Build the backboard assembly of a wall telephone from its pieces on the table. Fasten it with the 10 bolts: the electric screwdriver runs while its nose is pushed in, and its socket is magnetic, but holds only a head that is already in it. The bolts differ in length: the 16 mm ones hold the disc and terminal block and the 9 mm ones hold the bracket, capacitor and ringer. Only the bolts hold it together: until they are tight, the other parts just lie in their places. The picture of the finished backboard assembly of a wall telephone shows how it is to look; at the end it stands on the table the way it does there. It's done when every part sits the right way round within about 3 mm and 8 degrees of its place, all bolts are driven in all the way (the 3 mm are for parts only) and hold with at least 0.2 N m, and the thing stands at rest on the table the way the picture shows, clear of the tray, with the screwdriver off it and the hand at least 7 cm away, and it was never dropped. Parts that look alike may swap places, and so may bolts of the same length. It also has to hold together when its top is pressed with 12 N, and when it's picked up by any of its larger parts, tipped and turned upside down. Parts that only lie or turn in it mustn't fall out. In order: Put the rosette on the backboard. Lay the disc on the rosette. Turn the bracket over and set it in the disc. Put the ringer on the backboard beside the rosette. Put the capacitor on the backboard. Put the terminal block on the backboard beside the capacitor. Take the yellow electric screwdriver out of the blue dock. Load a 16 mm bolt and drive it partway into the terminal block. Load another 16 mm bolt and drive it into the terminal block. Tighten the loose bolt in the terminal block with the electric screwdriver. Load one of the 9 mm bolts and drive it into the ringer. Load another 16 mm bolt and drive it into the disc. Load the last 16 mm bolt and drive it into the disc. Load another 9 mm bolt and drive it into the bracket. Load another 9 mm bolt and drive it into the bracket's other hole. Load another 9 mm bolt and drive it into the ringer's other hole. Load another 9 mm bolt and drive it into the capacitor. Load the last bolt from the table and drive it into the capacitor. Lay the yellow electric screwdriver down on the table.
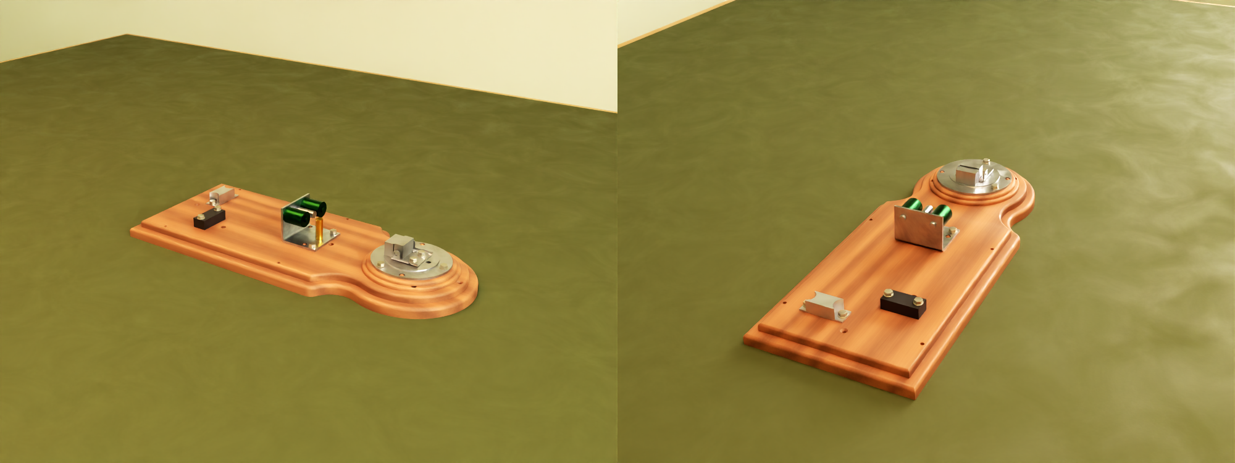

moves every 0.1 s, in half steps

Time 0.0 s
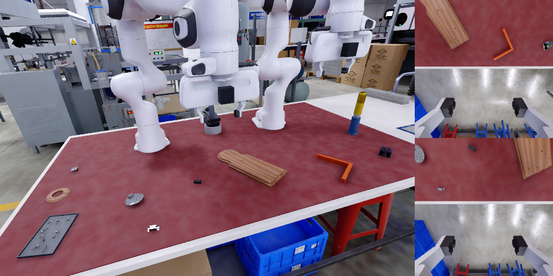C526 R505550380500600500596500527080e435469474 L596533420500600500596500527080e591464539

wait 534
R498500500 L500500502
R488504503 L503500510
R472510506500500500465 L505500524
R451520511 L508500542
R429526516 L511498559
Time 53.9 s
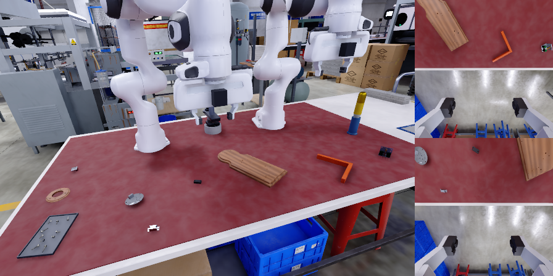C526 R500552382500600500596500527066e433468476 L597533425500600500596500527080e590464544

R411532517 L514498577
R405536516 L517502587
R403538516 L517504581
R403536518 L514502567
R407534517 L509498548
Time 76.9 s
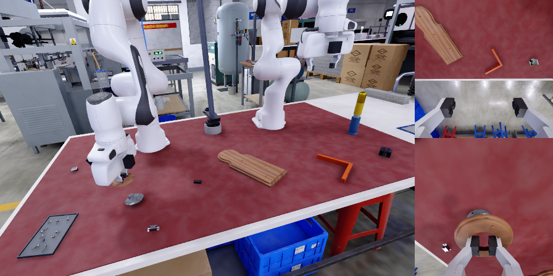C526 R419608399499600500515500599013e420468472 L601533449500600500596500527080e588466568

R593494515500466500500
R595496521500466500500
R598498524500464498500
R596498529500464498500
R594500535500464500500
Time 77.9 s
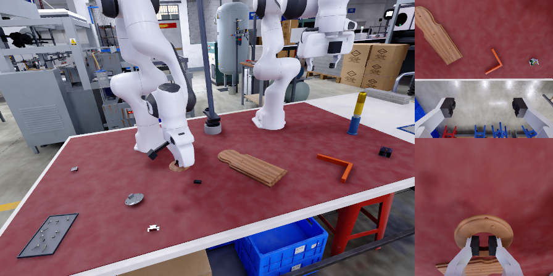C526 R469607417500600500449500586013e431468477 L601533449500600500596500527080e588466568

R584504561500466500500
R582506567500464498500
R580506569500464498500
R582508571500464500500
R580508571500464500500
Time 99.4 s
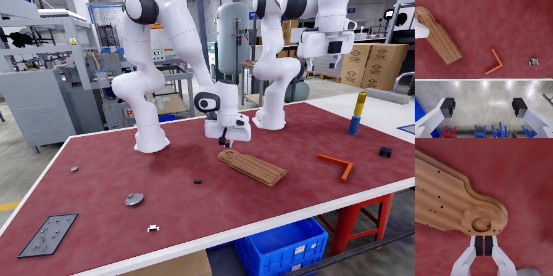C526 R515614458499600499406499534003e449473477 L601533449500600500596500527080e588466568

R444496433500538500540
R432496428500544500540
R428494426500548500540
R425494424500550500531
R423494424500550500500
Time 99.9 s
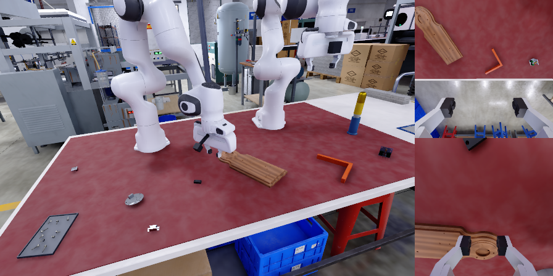C526 R498613440500600500427500569043e442471476 L601533449500600500596500527080e588466568

R419494425500548500500
R418494429498548500500
R418494433498548500500
R418494439500548502500
R421494443500546502500
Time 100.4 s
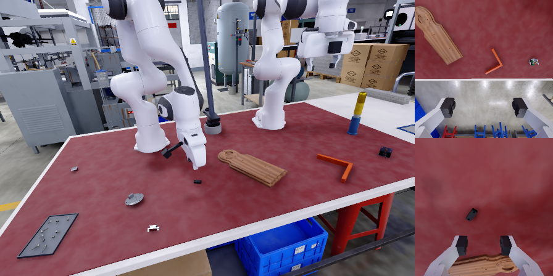C526 R478612423500600500461500592045e435469474 L601533449500600500596500527080e588466568

R421494446500544500500
R415494447500546500500
R409492447500548500500
R405492449500548502500
R403492452500548502500
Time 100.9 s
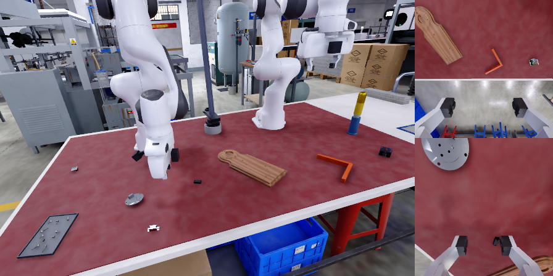C526 R453610407500600500507499600045e429469472 L601533449500600500596500527080e588466568

R403492456500548500500
R406494461500546500500
R414496465498542502500
R430498472498534502500
R453498483500522500500
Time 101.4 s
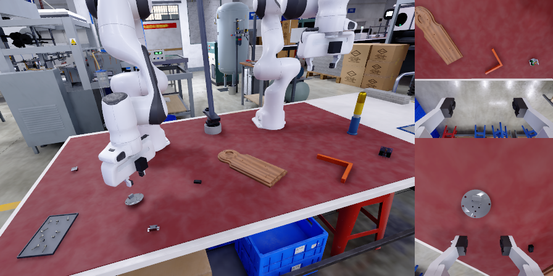C526 R430608397500600500546500589045e423469469 L601533449500600500596500527080e588466568

R473498492500512500500
hold
hold
hold
hold
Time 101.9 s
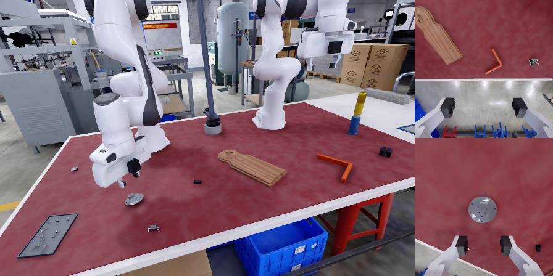C526 R427608396500600500550500586045e422469469 L601533449500600500596500527080e588466568

hold
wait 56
R500502500
R496510500498502496500
R490522503494504492482
R482536507491504486500
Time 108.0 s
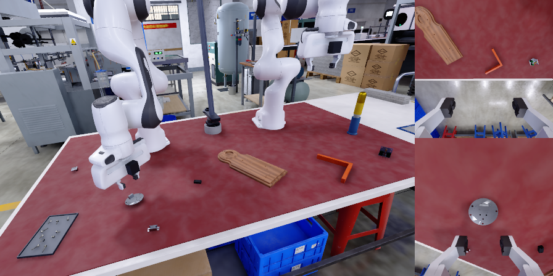C526 R426610396503600498552500586045e422470467 L601533449500600500596500527080e588466568

R477546509489504485500
R478542509489506487500e487520457
R486532509491506490500
R494516506496504494500
hold
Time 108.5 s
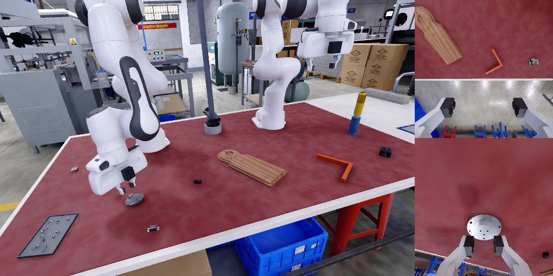C526 R422619398514598490555501584027e419475458 L601533449500600500596500527080e588466568

R500500498
hold
hold
hold
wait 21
R500506502
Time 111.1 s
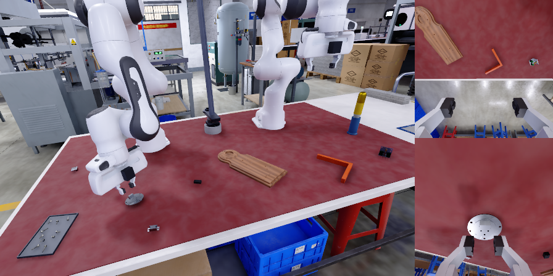C526 R422619398514599490555501583027e419475458 L601533449500600500596500527080e588466568

R502514502500502500500
R504522500
R504524498502502498500
R504524500502502498500
R502522500
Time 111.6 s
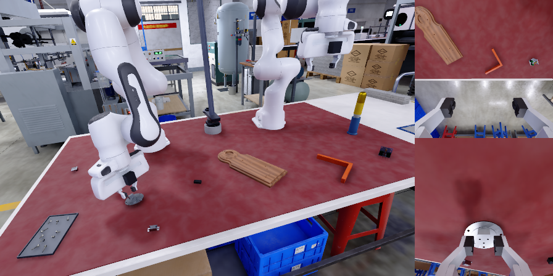C526 R422624398514599491556500583027e417478453 L601533449500600500596500527080e588466568

R502514498
R500508498
hold
hold
hold
R500500500500500500473
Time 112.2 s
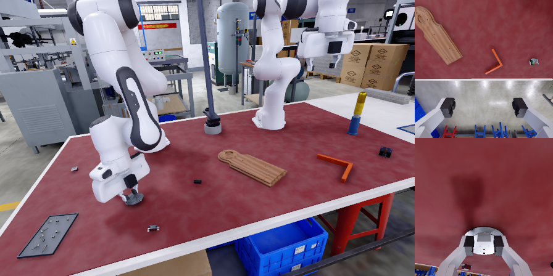C526 R423626398514598490557500582027e416480450 L601533449500600500596500527080e588466568

hold
hold
hold
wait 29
R500496500
R500488502
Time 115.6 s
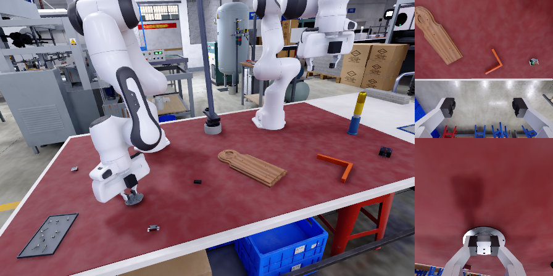C526 R423626398514599491557500582017e416480450 L601533449500600500596500527080e588466568

R502474502
R504460500500498500500
R516456503498488502500
R533458510496476504500
R557470519496460506500
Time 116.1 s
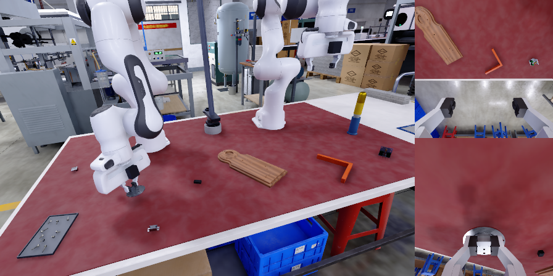C526 R426617399514599490549502587017e421473461 L601533449500600500596500527080e588466568

R577482524496444508500
R594492531494430508500
R604494534492424508500
R606494536492422508500
R602494534494424508500
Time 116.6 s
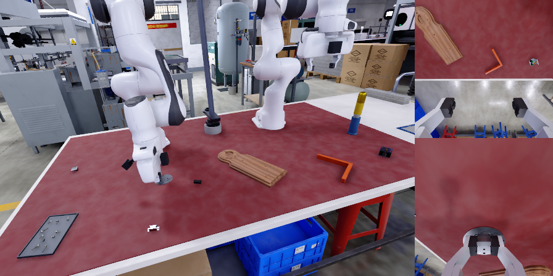C526 R451614407510599493488508599017e428471467 L601533449500600500596500527080e588466568

R596494536496426508500
R595494541496428506500
R591494545496428506500
R589494547496426506500
R587494551498426506500
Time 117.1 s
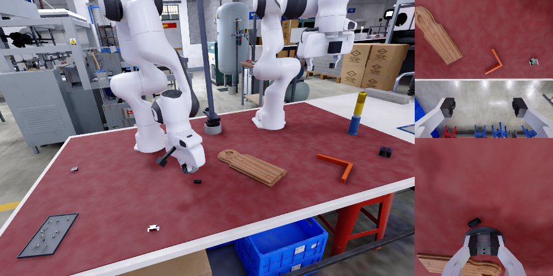C526 R473613417507600495432508573017e435470471 L601533449500600500596500527080e588466568

R585496557498426504500
R584496561498426504500
R582498563500426504500
R582496565500428504500
R578494570500428504500
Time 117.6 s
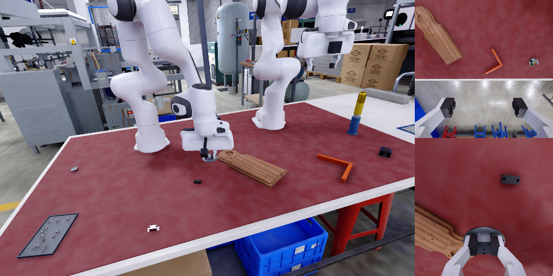C526 R497612435504600497400504506017e440471474 L601533449500600500596500527080e588466568

R578494574500424504500e525504515
R581496575502422504500
R574502572502428504500
R562506563502438504500
R543516550502454502500
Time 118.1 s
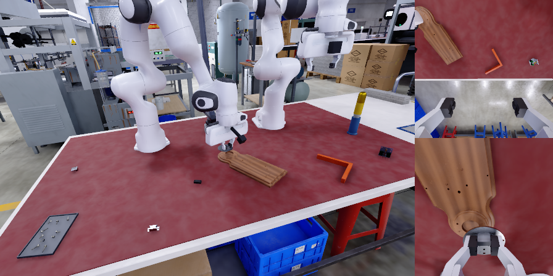C526 R515611452501600500415500447017e447473475 L601533449500600500596500527080e588466568

R528526532502472500500
R515530515502486500500
R504528504
R500518500
R500510500
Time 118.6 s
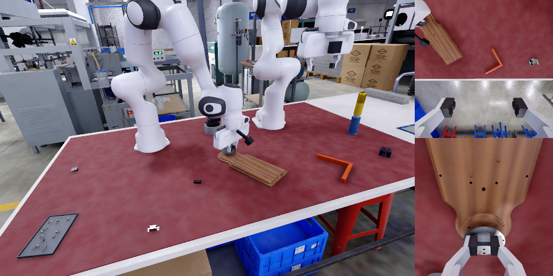C526 R520618458500600501427500431017e453477471 L601533449500600500596500527080e588466568

R500504500
hold
hold
hold
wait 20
R502504500
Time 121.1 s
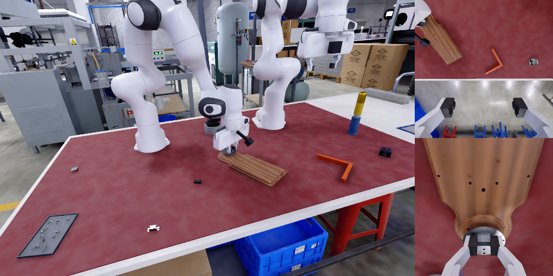C526 R520619458500600501427500431017e453477470 L601533449500600500596500527080e588466568

R502508500
R500510500
R500510500
R500510500
R502510500
